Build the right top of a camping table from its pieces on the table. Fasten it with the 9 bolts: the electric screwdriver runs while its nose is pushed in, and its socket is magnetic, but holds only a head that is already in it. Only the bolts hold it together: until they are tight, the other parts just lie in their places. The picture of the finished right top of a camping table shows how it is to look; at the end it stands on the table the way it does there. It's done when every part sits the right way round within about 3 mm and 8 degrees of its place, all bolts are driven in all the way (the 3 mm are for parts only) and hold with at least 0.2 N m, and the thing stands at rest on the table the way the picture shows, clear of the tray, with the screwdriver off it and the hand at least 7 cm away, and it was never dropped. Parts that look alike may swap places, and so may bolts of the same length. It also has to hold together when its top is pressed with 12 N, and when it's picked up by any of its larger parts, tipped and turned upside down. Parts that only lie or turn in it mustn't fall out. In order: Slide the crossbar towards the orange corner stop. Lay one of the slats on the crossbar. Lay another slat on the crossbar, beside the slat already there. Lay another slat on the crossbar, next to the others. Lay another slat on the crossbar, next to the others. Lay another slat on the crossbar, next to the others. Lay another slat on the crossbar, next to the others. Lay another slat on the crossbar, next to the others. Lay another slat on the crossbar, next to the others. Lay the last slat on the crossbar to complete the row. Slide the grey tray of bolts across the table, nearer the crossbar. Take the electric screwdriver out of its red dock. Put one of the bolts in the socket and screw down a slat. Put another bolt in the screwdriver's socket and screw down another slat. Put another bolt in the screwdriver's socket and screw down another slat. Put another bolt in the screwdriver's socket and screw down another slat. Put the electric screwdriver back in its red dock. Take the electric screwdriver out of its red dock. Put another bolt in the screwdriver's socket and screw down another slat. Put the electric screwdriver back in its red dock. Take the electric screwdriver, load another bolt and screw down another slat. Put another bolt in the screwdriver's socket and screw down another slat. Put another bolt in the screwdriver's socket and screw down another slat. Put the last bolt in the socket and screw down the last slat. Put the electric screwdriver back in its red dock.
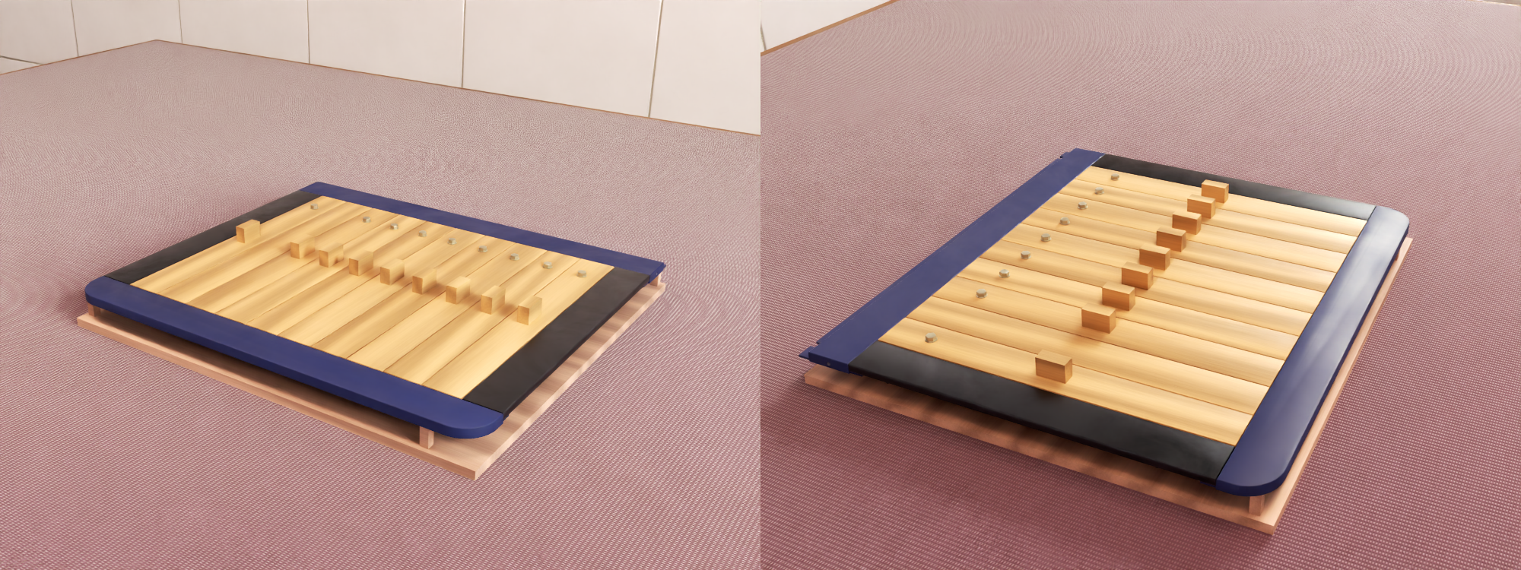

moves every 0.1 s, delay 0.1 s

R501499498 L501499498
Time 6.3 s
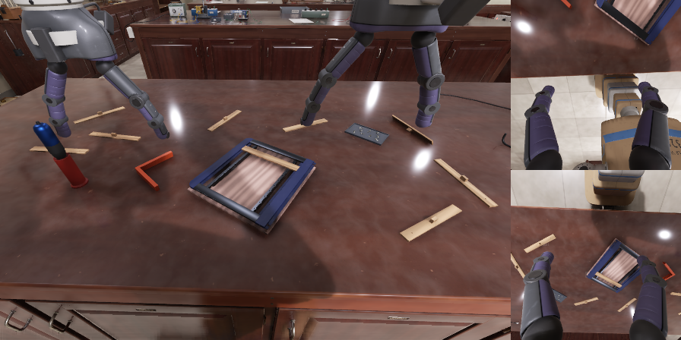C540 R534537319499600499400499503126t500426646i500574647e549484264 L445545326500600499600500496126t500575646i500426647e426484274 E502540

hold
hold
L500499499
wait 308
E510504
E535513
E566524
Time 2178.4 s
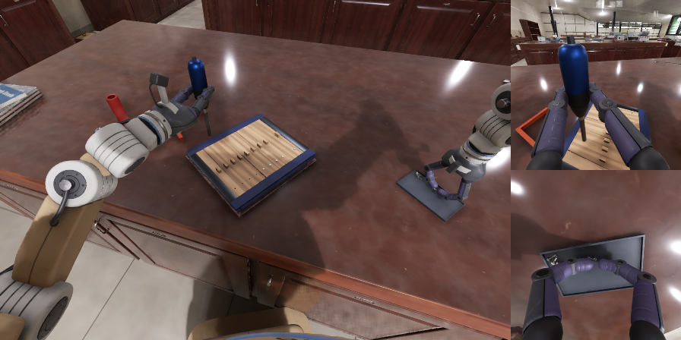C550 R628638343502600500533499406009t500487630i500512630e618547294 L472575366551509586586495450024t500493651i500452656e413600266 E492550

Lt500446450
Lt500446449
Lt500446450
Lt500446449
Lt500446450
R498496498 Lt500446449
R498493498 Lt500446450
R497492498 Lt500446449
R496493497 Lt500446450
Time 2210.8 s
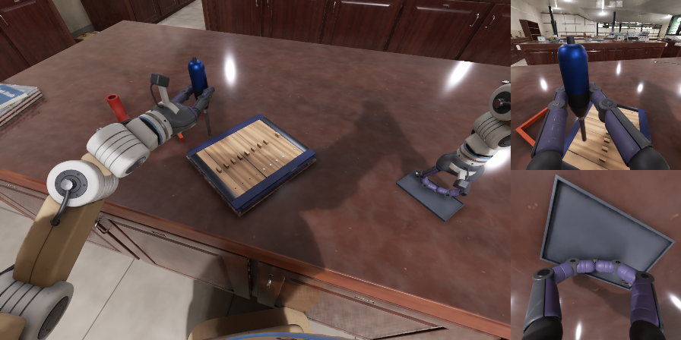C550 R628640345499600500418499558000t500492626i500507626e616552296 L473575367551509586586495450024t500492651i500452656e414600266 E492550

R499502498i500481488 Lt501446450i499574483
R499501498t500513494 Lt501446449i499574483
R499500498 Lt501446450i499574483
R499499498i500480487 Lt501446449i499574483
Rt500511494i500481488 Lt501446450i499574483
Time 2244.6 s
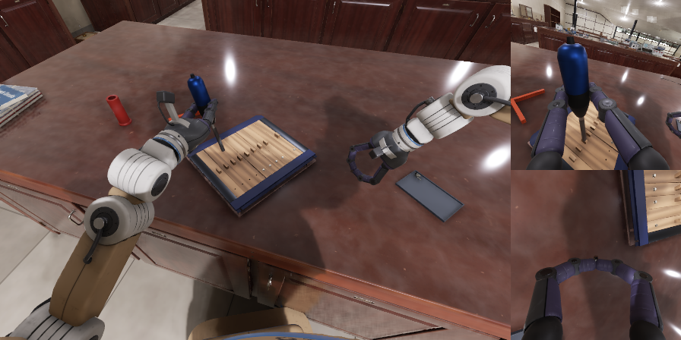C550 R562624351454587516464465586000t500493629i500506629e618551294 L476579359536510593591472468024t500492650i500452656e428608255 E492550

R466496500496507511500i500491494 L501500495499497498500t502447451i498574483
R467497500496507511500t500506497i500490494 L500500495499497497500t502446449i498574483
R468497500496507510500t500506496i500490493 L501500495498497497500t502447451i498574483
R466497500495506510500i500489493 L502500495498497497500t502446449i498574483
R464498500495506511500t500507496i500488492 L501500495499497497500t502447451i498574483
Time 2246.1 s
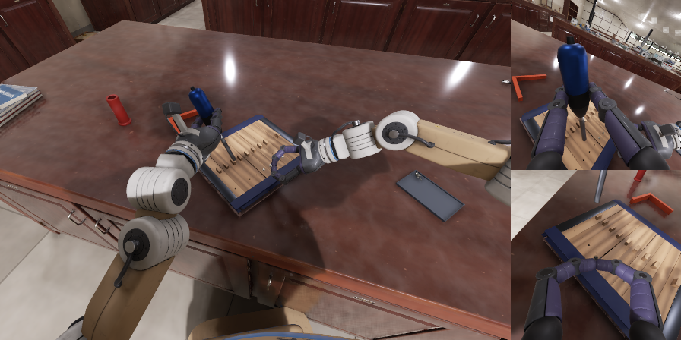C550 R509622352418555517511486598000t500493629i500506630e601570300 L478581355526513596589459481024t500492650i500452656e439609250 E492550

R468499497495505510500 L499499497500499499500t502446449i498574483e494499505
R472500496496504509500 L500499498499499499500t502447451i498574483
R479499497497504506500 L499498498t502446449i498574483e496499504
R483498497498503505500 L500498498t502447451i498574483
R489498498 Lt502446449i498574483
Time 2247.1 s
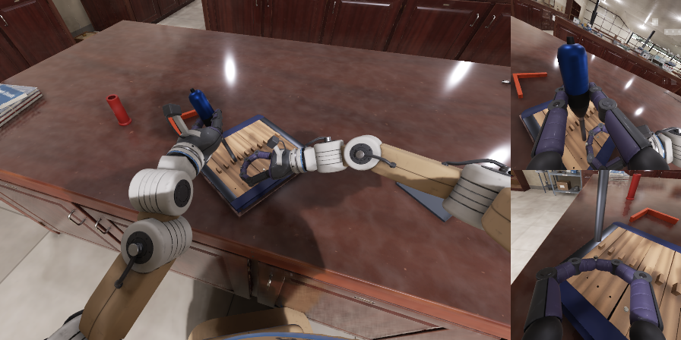C550 R490622351411540520522500598000t500493629i500506630e591580300 L478581355525514596589457483024t500492650i500452656e436609251 E492550

Lt502446449i498574483
Lt502447451i498574483
Lt502446449i498574483
Lt502447451i498574483
Lt502446449i498574483
Lt502447451i498574483 B500501497
Lt502446449i498574483 B501504485
Lt502447451i498574483 B503508468
Lt502446449i498574483 B505512451
Lt502447451i498574483 B506515442
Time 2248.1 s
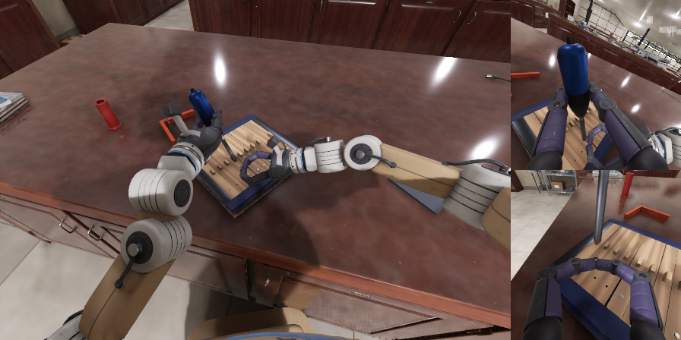C550 R490622351411540520522500598000t500493629i500506630e591580300 L478581355525514596589457483024t500492650i500452656e436609251 E492550

Lt502446449i498574483 B506516438
Lt502447451i498574483 B505513446
Lt502446449i498574483 B504510459
Lt502447451i498574483 B502505478
L500498498t502446449i498574483
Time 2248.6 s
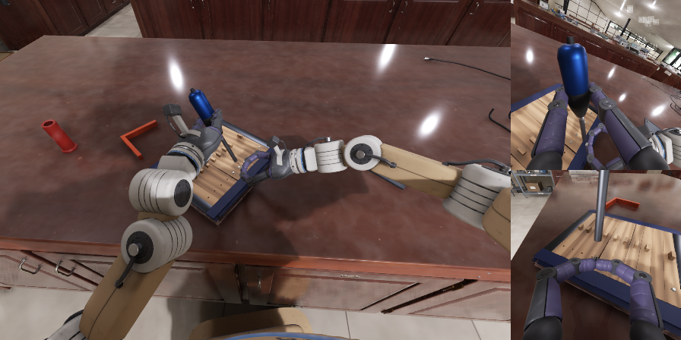C550 R491622351411540520522500598000t500493629i500506630e591580300 L478581355525514596589457483024t500492650i500452656e437609251 E492550

Lt502447451i498574483
Lt502446449i498574483
Lt502447451i498574483
Lt502446449i498574483
R499498499 Lt502447451i498574483
Lt502446449i498574483
Lt502447451i498574483
Lt502446449i498574483
Lt502447451i498574483
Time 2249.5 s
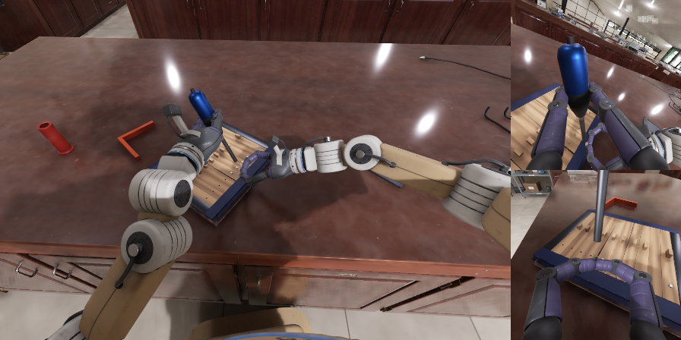C550 R490622351411540520522500598000t500493629i500506630e591580300 L478581354525514596589457483024t500492650i500452656e436609251 E492550

Lt502446449i498574483
Lt502447451i498574483
Lt502446449i498574483
Lt502447451i498574483
Lt502446449i498574483
Lt502447451i498574483
Lt502446449i498574483
Lt502447451i498574483
Lt502446449i498574483
Lt502447451i498574483
Lt502446449i498574483
Lt502447451i498574483
Lt502446449i498574483
Lt502447451i498574483
Lt502446449i498574483
Lt502447451i498574483
Lt502446449i498574483
Lt502447451i498574483
Lt502446449i498574483
Lt502447451i498574483
Lt502446449i498574483
Lt502447451i498574483
Lt502446449i498574483
Lt502447451i498574483
Lt502446449i498574483
Lt502447451i498574483
Lt502446449i498574483
Lt502447451i498574483
Lt502446449i498574483
Lt502447451i498574483
Lt502446449i498574483
Lt502447451i498574483
Lt502446449i498574483
Lt502447451i498574483
Lt502446449i498574483
Lt502447451i498574483
Lt502446449i498574483
Lt502447451i498574483
Lt502446449i498574483
Lt502447451i498574483
Lt502446449i498574483
Lt502447451i498574483
Lt502446449i498574483
Lt502447451i498574483
Lt502446449i498574483
Lt502447451i498574483
Lt502446449i498574483
Lt502447451i498574483
R499499499 L500499498t502446449i498574483
R500501499 L500501498t502447451i498574483
R499503499 L501503498t502446449i498574483
R499505499 L501506498501500501500t502447451i498574483
R499507500 L501508498t502446449i498574483
R500509500 L501510498501500500500t502447451i498574483
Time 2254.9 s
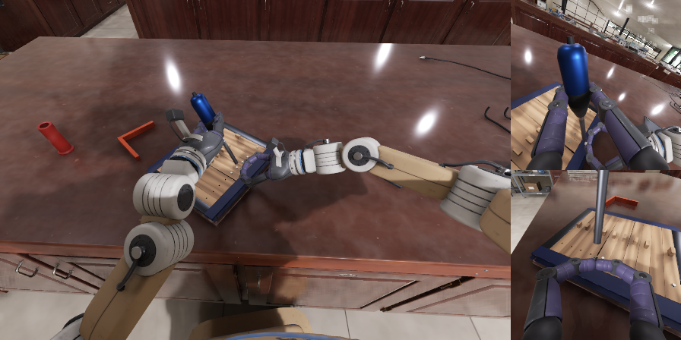C550 R490625352411540520522500598000t500493629i500506630e590581300 L479585354525513596589458483024t500492650i500452656e436610250 E492550

R499510500 L501511498501500500500t502446449i498574483
R499510500501500500500 L501512498t502447451i498574483
R499510499 L500511498t502446449i498574483
R499509499 L500510498501500500500t502447451i498574483
R499507499 L500507499t502446449i498574483
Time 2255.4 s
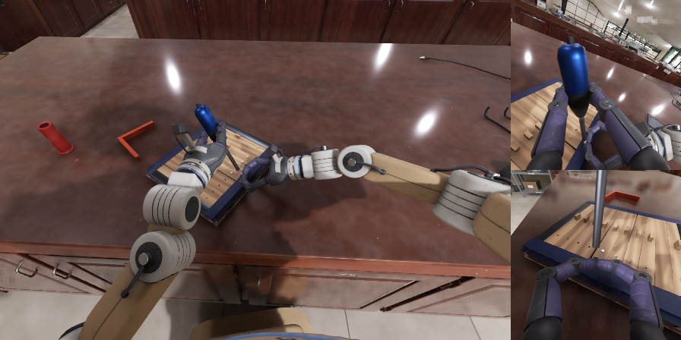C550 R490631352411540520522499598000t500493629i500506630e588584299 L480591354525512596589458483024t500492650i500452656e435611246 E492550

R499505499500500500500 L500505499t502447451i498574483
R499503499 L499503498t502446449i498574483
L499501498t502447451i498574483
Lt502446449i498574483
Lt502447451i498574483
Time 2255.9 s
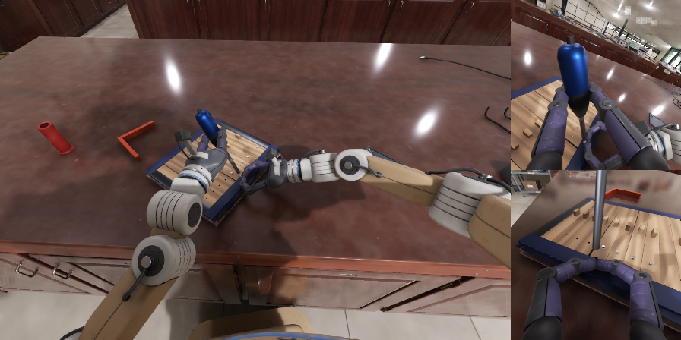C550 R490633352411540520522499598000t500493629i500506630e587584299 L480593354525512596589458482024t500492650i500452656e435612245 E492550

Lt502446449i498574483
Lt502447451i498574483
Lt502446449i498574483
Lt502447451i498574483
Lt502446449i498574483
Lt502447451i498574483
Lt502446449i498574483
Lt502447451i498574483
Lt502446449i498574483
Lt502447451i498574483
Lt502446449i498574483
Lt502447451i498574483
Lt502446449i498574483
Lt502447451i498574483
Lt502446449i498574483
Lt502447451i498574483
Lt502446449i498574483
Lt502447451i498574483
Lt502446449i498574483
Lt502447451i498574483
Lt502446449i498574483
Lt502447451i498574483
Lt502446449i498574483
Lt502447451i498574483
Lt502446449i498574483
Lt502447451i498574483
Lt502446449i498574483
Lt502447451i498574483
Lt502446449i498574483
Lt502447451i498574483
Lt502446449i498574483
Lt502447451i498574483
Lt502446449i498574483
Lt502447451i498574483
Lt502446449i498574483
Lt502447451i498574483
Lt502446449i498574483
Lt502447451i498574483
Lt502446449i498574483
Lt502447451i498574483
Lt502446449i498574483
Lt502447451i498574483
Lt502446449i498574483
Lt502447451i498574483
Lt502446449i498574483
Lt502447451i498574483
Lt502446449i498574483
Lt502447451i498574483
Lt502446449i498574483
Lt502447451i498574483
Lt502446449i498574483
Lt502447451i498574483
Lt502446449i498574483
Lt502447451i498574483
Lt502446449i498574483
Lt502447451i498574483e492498507
Lt502446449i498574483e481496515
Lt502447451i498574483e475493521
Lt502446449i498574483e473491523
Lt502447451i498574483e478490521
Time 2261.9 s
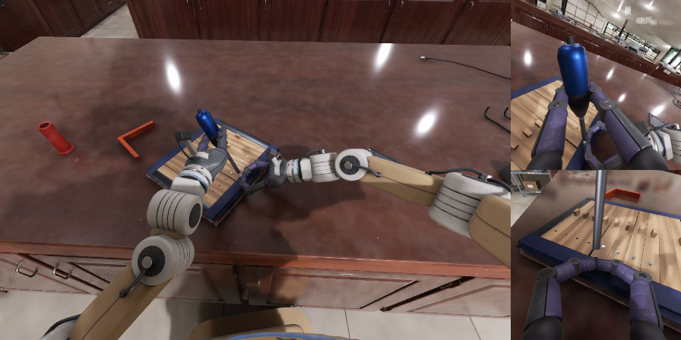C550 R490633352411540520522499598000t500493629i500506630e587584299 L480593354524512596589458483024t500492650i500452656e426609252 E492550

Lt502446449i498574483
Ri500496498 Lt502448452i498569485
L500498498500500501500t502448452i498571484
Lt502448450i498571483
Lt502448452i498571483
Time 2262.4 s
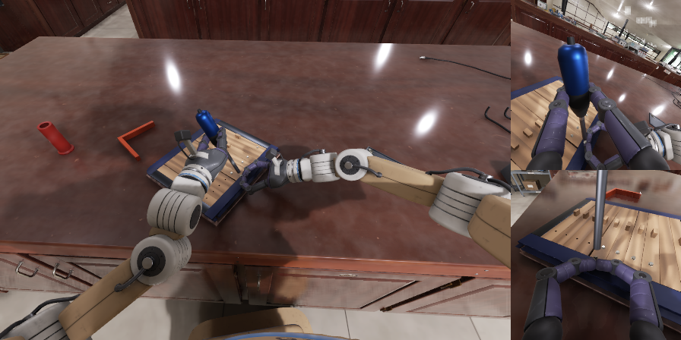C550 R490633352411540520522499598000t500493629i500505630e587584299 L480593354524512596589458483020t500491650i500454656e423608255 E492550

Rt500503499 Lt502448450i498571483
Lt502448452i498571483
Lt502448451i498571483
Lt502448452i498571483
Lt502448451i498571483
Lt502448452i498571483
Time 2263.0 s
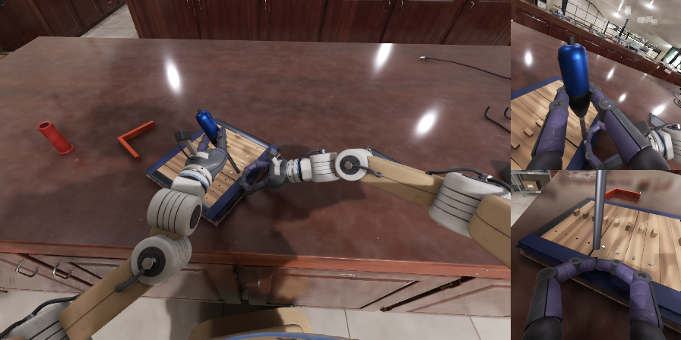C550 R490633352411540520522499598000t500494629i500505630e587584299 L480593354524512596589458483020t500491650i500454656e423608255 E492550

Lt502448451i498571483
Lt502448452i498571483
Lt502448451i498571483
Lt502448452i498571483
Lt502448451i498571483
Lt502448452i498571483
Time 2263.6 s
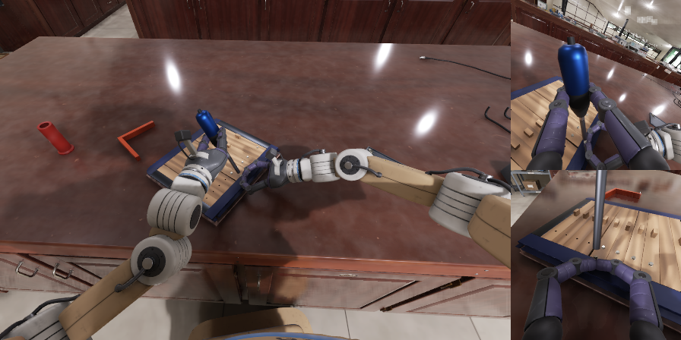C550 R490633352411540520522499598000t500494629i500505630e587584299 L480593354524512596589458483020t500491650i500454656e423608255 E492550

Lt502448451i498571483
Lt502448452i498571483
Lt502448451i498571483
Lt502448452i498571483
Lt502448451i498571483
Lt502448452i498571483
Lt502448451i498571483
Lt502448453i498571483
Lt502448451i498571483
Lt502448453i498571483
Lt502448451i498571483
Lt502448453i498571483
Lt502448451i498571483
Lt502448453i498571483
Lt502448452i498571483
Lt502448453i498571483
Lt502448452i498571483
Lt502448453i498571483
Lt502448452i498571483
Lt502448453i498571483
Lt502448452i498571483
Lt502448453i498571483
Lt502448452i498571483
Lt502448453i498571483
Lt502448452i498571483
Lt502448453i498571483
Lt502448452i498571483
Lt502449453i498571483
Lt502448452i498571483
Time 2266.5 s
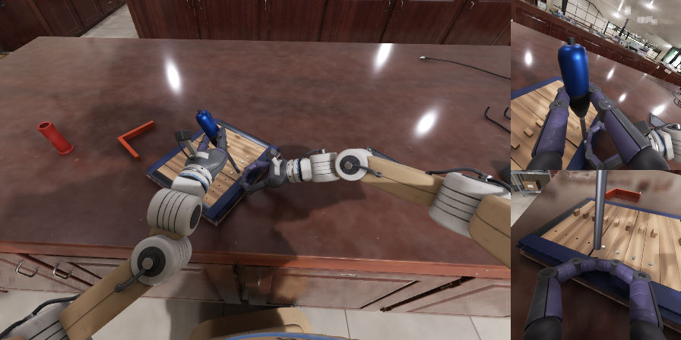C550 R490633352411540520522499598000t500494629i500505629e587584299 L480593354524512596589458483019t500491650i500455656e423608255 E492550

Lt502449453i498570483
Lt502448452i498570483
Lt502449453i498570483
Lt502448452i498570483
Lt502449453i498570483
Lt502448452i498570483
Lt502449453i498570483
Lt502448452i498570483
Lt502449454i498571482
Lt502448452i498571482
Lt502449454i498570483
Lt502448452i498570483
Lt502449454i498570483
Lt502448452i498570483
L500498499t502449454i498570483
L500500499t502448452i498571482
L501501499t502449454i498570483e499498502
L501502498t502448453i498570483
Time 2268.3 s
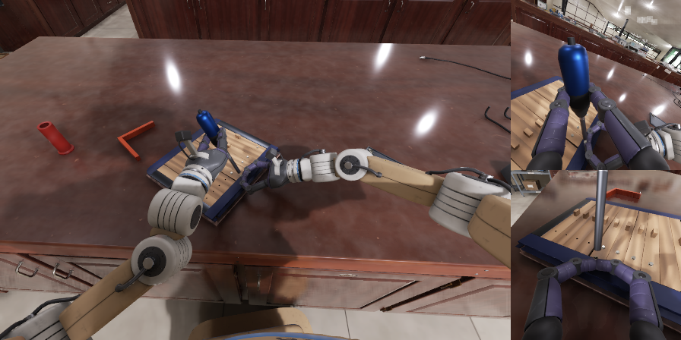C550 R490633352411540520522499598000t500494629i500505629e587584299 L480594354524512596589458483019t500491650i500456656e423608255 E492550

L501501498t502449454i498570483
L501502498t502448453i498570483
L501501499t502449454i498570483
L501501499t502448453i498571482
Lt502449454i498570483
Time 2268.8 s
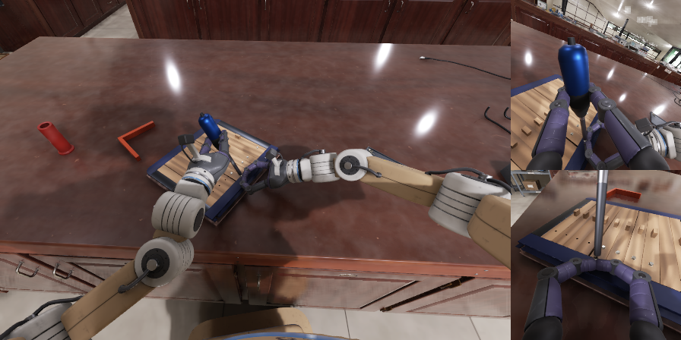C550 R490633352411540520522499598000t500494629i500505629e587584299 L481596354524512596589458483019t500491650i500456656e423608254 E492550

L500499498t502448453i498570482
L500499498t502449454i498570483
L500500498t502448453i498570483
Lt502450456i498567484
Lt502449453i498569483
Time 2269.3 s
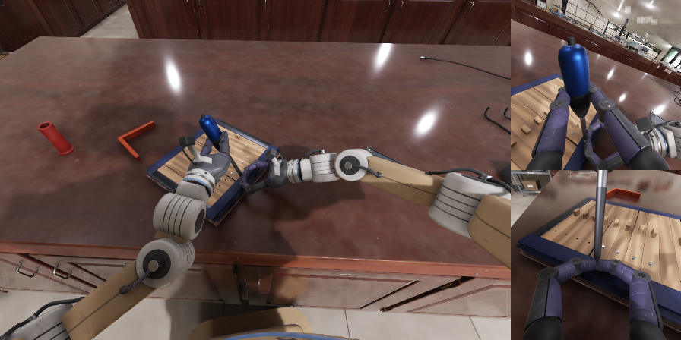C550 R490633352411540520522499598000t500495629i500505629e587584299 L481597354524512596589458483019t500491650i500456656e423608254 E492550

Ri500496498 Lt501450456i499565486
Lt501450455i499568484
Lt501449453i499569483
Rt500502499 Lt501449454i499569483
Lt501449453i499569483
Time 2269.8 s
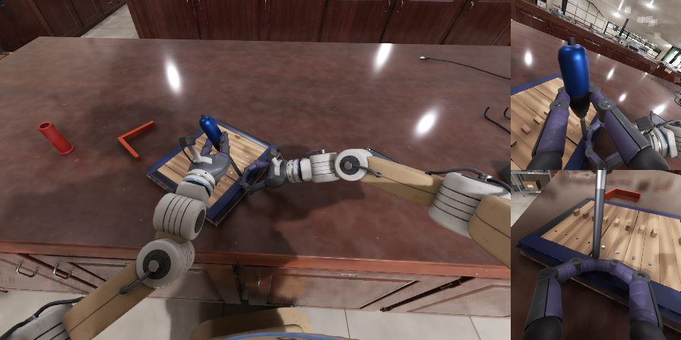C550 R490633352411540520522499598000t500494629i500504629e587584299 L481597354524512596589458483018t500490650i500456657e423608254 E492550

Lt501449454i499569483
Lt501449453i499570482
Lt501449454i499570482
Lt501449453i499570482
Lt501449454i499570482
Lt501449453i499570482
Lt501449454i499570482
Lt501449453i499570482
Lt501449454i499570482
Lt501449453i499570482
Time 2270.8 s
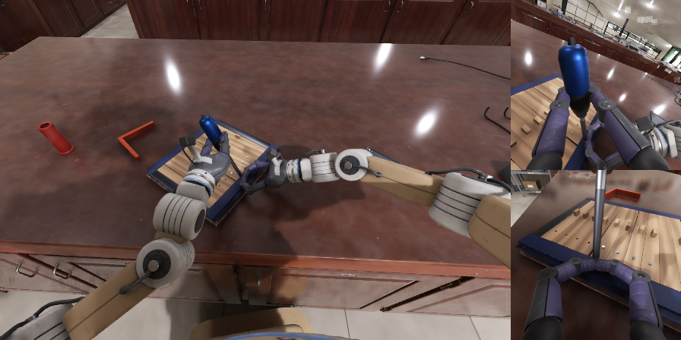C550 R490633352411540520522499598000t500494629i500504629e587584299 L481597354524512596589458483017t500491650i500457657e423608254 E492550

Lt501449454i499570482
Lt501449453i499570482
Lt501449454i499570482
Lt501449453i499569482
Lt501449454i499569482
Lt501449453i499570482
Lt501449454i499570482
Lt502449453i499570482
Lt501449454i499569482
Lt502449453i499569482
Lt501449454i499570482
Lt502449453i499570482
Lt502449454i499570482
Lt502449453i499569482
Lt502449454i499569482
Lt502449453i499570482
Lt502449454i499570482
Lt502449453i499570482
Lt502449454i499569482
Lt502449453i499569482
Lt502449454i499570482
Lt502449453i499570482
Lt502449454i499570482
Lt502449453i499569482
L501500499t502449454i499569482
L501501498t502449453i499569482
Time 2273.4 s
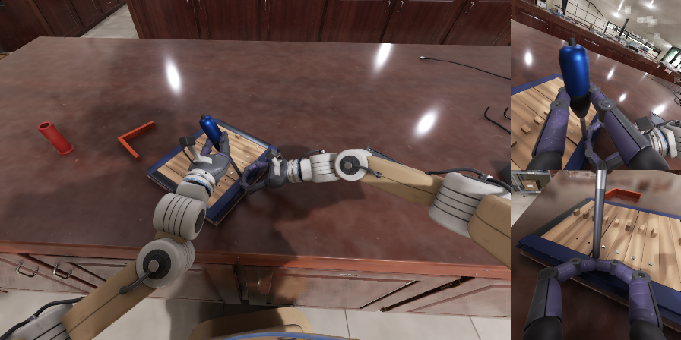C550 R490633352411540520522499598000t500494629i500504629e587584299 L481597354524512596589458483017t500491650i500457657e423608254 E492550

L502502498t502449454i499569482
L502503498t502449453i499569482
Ri500497499 L502504499t502449454i499569482
L502504498t502449453i499569482
L502504498t502449454i499569482
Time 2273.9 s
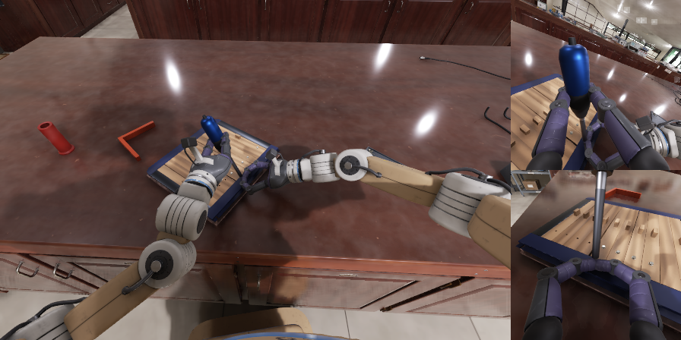C550 R490633352411540520522499598000t500494629i500504629e587584299 L482598354524511596589459483017t500491650i500457657e424608254 E492550

Lt502449453i499569482
Lt502449454i499569482
Lt502449453i499569482
Lt502449454i499569482
L501501498t502449453i499569482
L499498498t502449454i499569482
L499498498t502449453i499569482
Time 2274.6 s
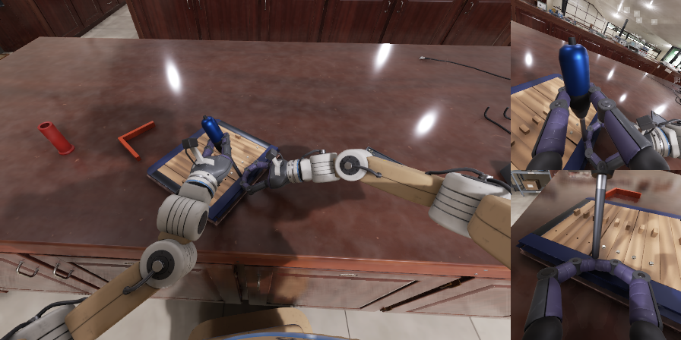C550 R490633352411540520522499598000t500494630i500504629e587584299 L482598354524511596589459483017t500491650i500457657e424608254 E492550

Lt502449454i499569482
Lt502449453i499569482
Lt502449454i499569482
Lt502449453i499569482
Lt502449454i499569482
Lt502449453i499569482
Lt502449454i499569482
Lt502449453i499569482
Lt502449454i499569482
Lt502449453i498569482
Lt502449454i498569482
Lt502449453i498569482
Lt502449454i498569482
Lt502449453i498569482
Lt502449454i498569482
Lt502449453i498569482
Lt502449454i498569482
Lt502449453i498569482
Lt502449454i498569482
Lt502449453i498569482
Lt502449454i498569482
Lt502449453i498569482
Lt502449454i498569482
Lt502449453i498569482
Lt502449454i498569482
Lt502449453i498569482
Lt502449454i498569482
Lt502449453i498569482
Lt502449454i498569482
Lt502449453i498569482
Lt502449454i498569482
Lt502449453i498569482
Lt502449454i498569482
Lt502449453i498569482
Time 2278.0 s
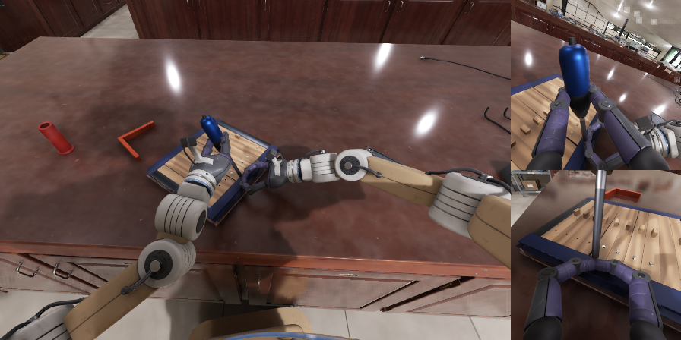C550 R490633352411540520522499598000t500494630i500504629e587584299 L481597354524512596589459483017t500491650i500457657e424608254 E492550

Lt501450456i499566484
Lt501449454i499569483
Lt501449455i499569482
Lt501449453i499569482
Lt501449455i499569482
Lt501449453i499569482
Lt501449455i499569482
Lt501449453i499569482
Lt501449455i499569482
Lt501449453i499569482
Lt501449454i499569482
Lt501449453i499569482
Lt501449454i499569482
Lt501449453i499569482
Lt501449455i499569482
Lt501449453i499569482
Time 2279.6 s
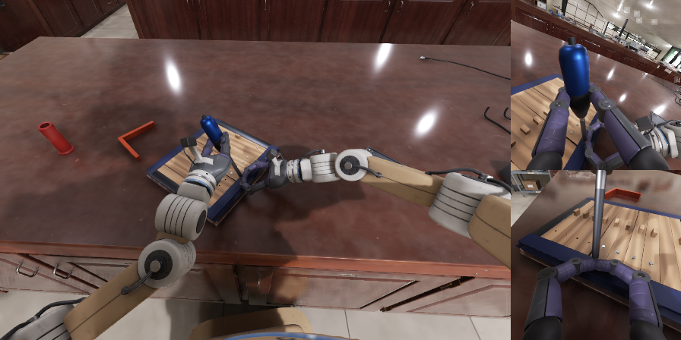C550 R490633352411540520522499598000t500494630i500504629e587584299 L481597354524512596589459483018t500491650i500457657e424608254 E492550

Lt501449454i499570482
Lt501449453i499570482
Lt501449454i499569482
Lt501449453i499569482
Lt501449454i499569482
Lt501449453i499569482
Lt501449455i499569482
Lt501449453i499569482
Lt501449455i499569482
Lt501449453i499569482
Lt501449454i499569482
Lt501449453i499569482
Lt501449454i499569482
Lt501449453i499569482
Lt501449454i499569482
Lt501449453i499569482
Lt501449455i499569482
Lt501449453i499569482
Lt501449455i499569482
Lt501449453i499569482
Lt501449454i499569482
Lt501449453i499569482
Lt501449454i499569482
Lt501449453i499569482
Lt501449455i499569482
Lt502449453i499569482
Lt501449455i499569482
Lt502449453i499569482
Lt501449455i499569482
Lt502449453i499569482
Lt502449454i499569482
Lt502449453i499569482
Lt502449454i499569482
Lt502449453i499569482
Lt502449455i499569482
Lt502449453i499569482
Lt502449455i499569482
Lt502449453i499569482
Lt502449455i499569482
Lt502449453i499569482
Lt502449455i499569482
Lt502449453i499569482
Lt502449455i499569482
Lt502449453i499569482
Lt502449454i499569482
Lt502449453i499569482
Lt502449454i499569482
Lt502449453i499569482
Lt502449455i499569482
Lt502449453i499569482
Lt502449455i499569482
Lt502449453i499569482
Lt502449455i499569482
Lt502449453i499569482
Lt502449455i499569482
Lt502449453i499569482
Lt502449455i499569482
Lt502449453i499569482
Lt502449455i499569482
Lt502449453i499569482
Lt502449454i499569482
Lt502449453i499569482
Lt502449455i499569482
Lt502449453i499569482
Lt502449455i499569482
Lt502449453i499569482
Lt502449455i499569482
Lt502449453i499569482
Lt502449454i498569482
Lt502449453i498569482
Lt502449455i498569482
Lt502449453i498569482
Lt502449455i498569482
Lt502449453i498569482
Lt502449455i498569482
Lt502449453i498569482
Lt502449455i498569482
Lt502449453i498569482
Lt502449454i498569482
Lt502449453i498569482
Lt502449455i498569482
Lt502449453i498569482
Lt502449455i498569482
Lt502449453i498569482
Lt502449455i498569482
Lt502449453i498569482
Lt502449455i498569482
Lt502449453i498569482
Lt502449455i498569482
Lt502449453i498569482
Rt500499500i500501500 Lt502449454i498569482
Rt500495500i500506501 Lt502449453i498569482
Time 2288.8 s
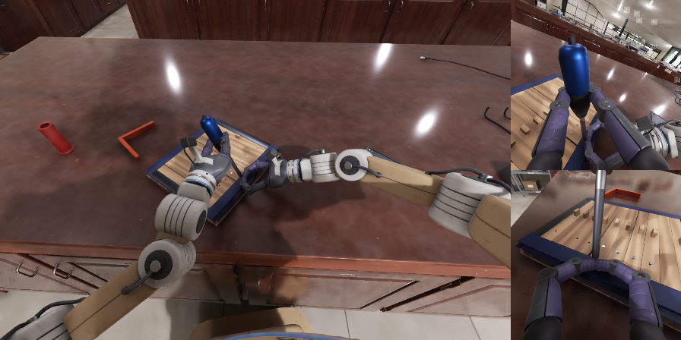C550 R490633352411540520522499598000t500494630i500504629e587584299 L481597354524512596589459483017t500491650i500457657e424608254 E492550

Rt500492500i500509501 Lt502449455i498569482
Rt500492501 Lt502449453i498569482
Rt500494501i500505501 Lt502449455i498569482
Rt500498501 Lt502449453i498569482
Rt500501500 L499497499t502449455i498569482
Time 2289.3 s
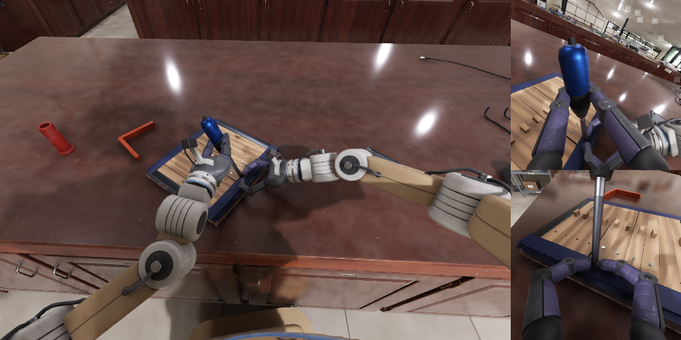C550 R490633352410540520521499598012t500485630i500513631e586584299 L482598353524512596589458483017t500491650i500457657e424609254 E492550

Rt500501500 Lt502449453i498569482
Lt502449454i498569482
Lt502449453i498569482
Lt502449455i498569482
Lt502449453i498569482
Lt502449455i498569482
L500498499t502449453i498569482
Lt502449455i498569482
Lt502449453i498569482
Rt500501500 Lt502449455i498569482
Lt502449453i498569482
Lt502449455i498569482
Lt502449453i498569482
Lt502449454i498569482
Lt502449453i498569482
Lt502449455i498569482
Lt502449453i498569482
Rt500499500 Lt502449455i498569482
Lt502449453i498569482
Lt502449455i498569482
Lt502449453i498569482
Lt502449455i498569482
Lt502449453i498569482
Lt502449455i498569482
Lt502449453i498569482
Lt502449454i498569482
Lt502449453i498569482
Lt502449455i498569482
Lt502449453i498569482
Lt502449455i498569482
Lt502449453i498569482
Lt502449455i498569482
Lt502449453i498569482
Lt502449455i498569482
Lt502449453i498569482
Lt502449455i498569482
Lt502449453i498569482
Lt502449454i498569482
Rt500501500 Lt502449453i498569482
Lt502449455i498569482
Lt502449453i498569482
Lt502449455i498569482
Lt502449453i498569482
Rt500499500 Lt502449455i498569482
Lt502449453i498569482
Lt502449455i498569482
L499496499t502449453i498569482
Rt500498500i500502500 L498493499t502449455i498569482
